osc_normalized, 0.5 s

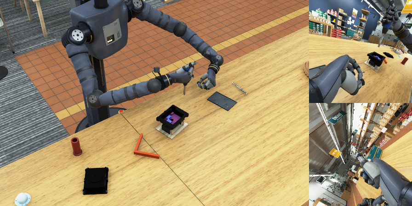R 608 64 358, -14 96 24, 99 13 4, 0, tips 69 93 79, 21 37 75, 5 30 66, -11 29 65, -28 40 74. L 576 206 90, -35 -78 -51, -84 50 -20, 0, tips 18 -41 105, 19 -54 107, 7 -45 62, -10 -43 56, -22 -42 51. Base. Camera 1418 -1171 1415, -48 56 -67, 76 65 -1

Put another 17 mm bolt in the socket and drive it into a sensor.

[-0.024, 0.279, 0.046, 0.086, 0.049, 0.046, 1.00, 0.000, 0.000, 0.000, 0.000, 0.000, 0.000, 0.000, 0.000, 0.000, 0.000, 0.000, 0.000, 0.000, 0.000, 0.000, 0.023, -0.174, 0.066, -0.306, 0.308, 0.380, 1.00, 0.000, 0.000, 0.000, 0.000, 0.000, 0.000, 0.000, 0.000, 0.000, 0.000, 0.000, 0.000, 0.000, 0.000, 0.000, 0.000, 0.000, 0.000]
